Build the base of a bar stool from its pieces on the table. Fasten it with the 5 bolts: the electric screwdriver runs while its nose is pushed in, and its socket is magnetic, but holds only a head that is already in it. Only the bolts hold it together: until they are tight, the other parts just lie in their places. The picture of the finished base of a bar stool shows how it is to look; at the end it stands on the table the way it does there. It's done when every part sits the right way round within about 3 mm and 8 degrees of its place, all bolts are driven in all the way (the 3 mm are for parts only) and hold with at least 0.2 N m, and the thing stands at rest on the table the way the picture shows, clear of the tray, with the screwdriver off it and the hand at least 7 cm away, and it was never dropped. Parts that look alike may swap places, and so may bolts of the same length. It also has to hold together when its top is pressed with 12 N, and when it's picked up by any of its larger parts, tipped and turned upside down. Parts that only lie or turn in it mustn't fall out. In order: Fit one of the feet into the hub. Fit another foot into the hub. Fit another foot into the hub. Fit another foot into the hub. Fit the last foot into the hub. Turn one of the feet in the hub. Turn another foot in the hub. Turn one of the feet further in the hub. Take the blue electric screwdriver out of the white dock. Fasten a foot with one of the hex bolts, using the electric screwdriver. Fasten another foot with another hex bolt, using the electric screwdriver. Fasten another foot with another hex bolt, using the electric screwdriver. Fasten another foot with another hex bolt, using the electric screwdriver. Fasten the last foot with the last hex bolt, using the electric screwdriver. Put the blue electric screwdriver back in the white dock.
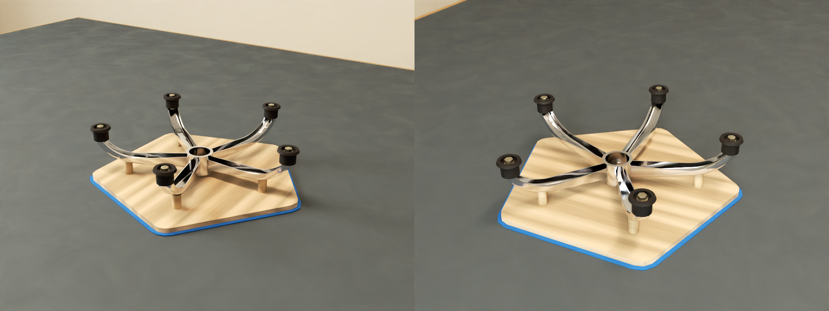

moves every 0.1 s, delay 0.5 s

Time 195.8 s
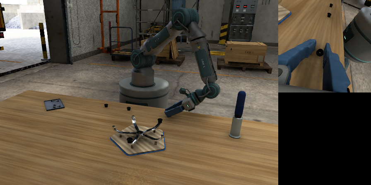C520 R540623516422557525531500595027e559505539

hold
hold
hold
hold
R499498501
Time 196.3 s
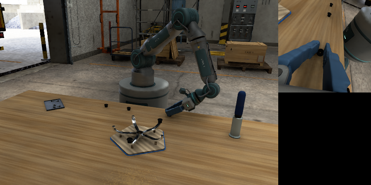C520 R540623516422558525531500595017e559505539

hold
R499497501499500499500
R499496501499500495500
R498496502499501491500
R497498503499502487500
R497499502498502484500
R497500501497502483500
R498500501497502483500
R499501502498502483500
R499501502498502482500
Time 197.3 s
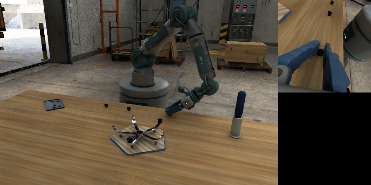C520 R539622516428565525532498595017e554499542

R499500502498502482500
R498500502498502483500
R499501502498501483500
R500501502498502483500
R499500502498502483500
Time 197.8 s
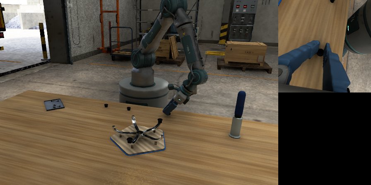C520 R538623517450583525533492594017e543490546

R499500502498502483500
R499501502498502484500
R499502501498501487500
R499502501498501492500
R500501501499501496500
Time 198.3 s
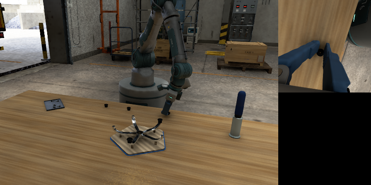C520 R538624517480595523533485593017e531482550

hold
R500499501500500499500
hold
hold
hold
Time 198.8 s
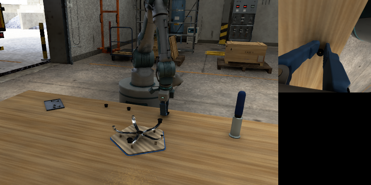C520 R538625518505598520530480593017e522480551

R499499501
R498500501
R497500502
R497500502
hold
R497500501
R497500502
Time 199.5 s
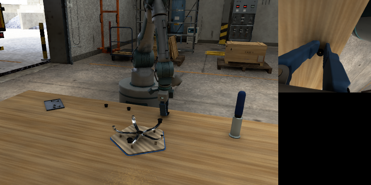C520 R538625518507598519530479593017e522480551

R497500502
hold
R497500501
hold
R497500502
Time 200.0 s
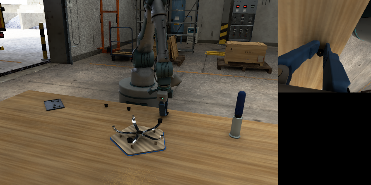C520 R537626518507598519530479593017e521480551

hold
R498500502
R498500502
R497500502
hold
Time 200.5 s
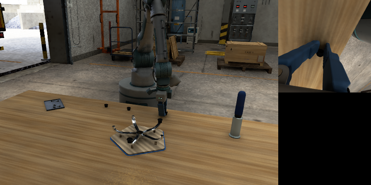C520 R536626518507598519530479593017e521480551

R498499501
R498499501
hold
hold
hold
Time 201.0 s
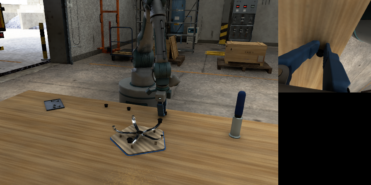C520 R535626519507598519530479593017e520480551

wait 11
R500499501500500500507
hold
hold
hold
hold
R499500501
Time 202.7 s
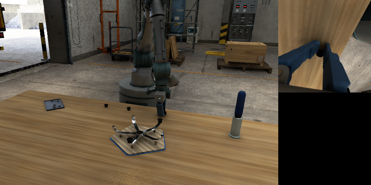C520 R534626519507598520530479593016e520480551

hold
hold
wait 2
R499499501500500500517
R499497501
R499493501500500501500
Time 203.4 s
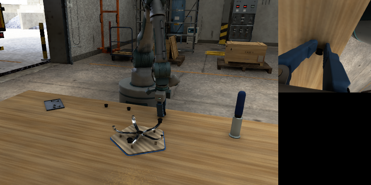C520 R534626519507598519530479593023e520480551

R499488501501500502500
R500486501502501505500
R501488501503501508500
R502491501504502511500
R502494502505502514500
R502496502505503517500
R502497502506503517500
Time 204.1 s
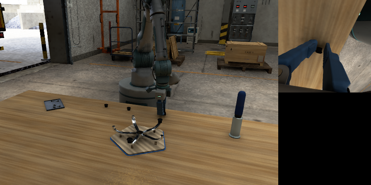C520 R534623519504598520531479593024e520478553

R501497503506502517500
R501496502505502517500
R502495502505503517500
R503495502506503517500
R503496502506502516500
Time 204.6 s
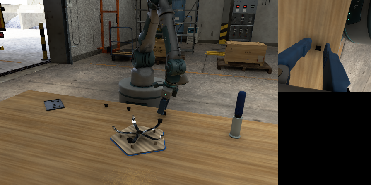C520 R535620519481594529540481589040e527480552

R502497502505502514500
R500497503504502511500
R500498503503501507500
R500498502501500504500
hold
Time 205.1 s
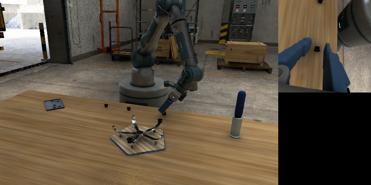C520 R537618520455580540550486585040e538488545

R499499501500500500500
hold
hold
hold
hold
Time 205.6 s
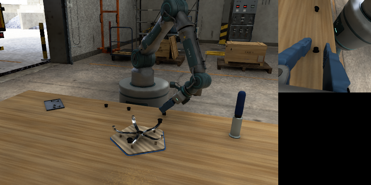C520 R537617520445570545554489584040e545495540

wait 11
R500499501500500500491
R499500501
R499502500500501500500
R498506500500502500500
R497509500500503500500
R497510500
R498510500500501499500
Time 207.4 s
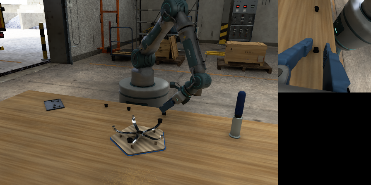C520 R537617520445570545554489583030e545495540

R499507500
R499504500499501500500
hold
R500500501500500500500
hold
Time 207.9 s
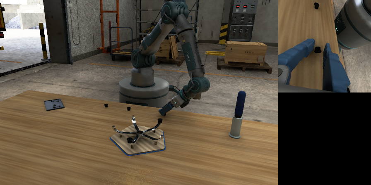C520 R536622520446570547557488581031e545499536

hold
R500499501500500500469
hold
hold
hold
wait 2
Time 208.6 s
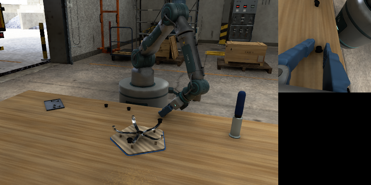C520 R536624519447570547557489581031e545499535

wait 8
R499497501
R499493500499500499500
R499488495499500497500
R499484489499499495500
R497482480499499491500
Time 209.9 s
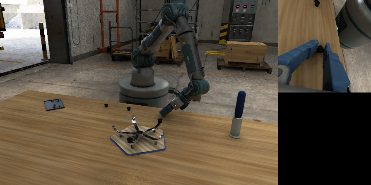C520 R536624519447570547557489581020e545500535

R495482472498499488500
R494483466497499485500
R494484463497499484500
R494485461496498483500
R496487461496498483500
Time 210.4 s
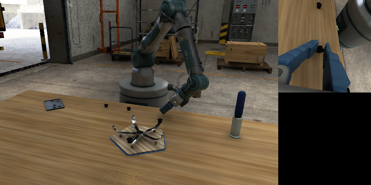C520 R536619516450574546556487582020e543496537

R497488461496499483500
R496489460496499483500
R495490459496498482500
R495491460496498482500
R495492460497499482500
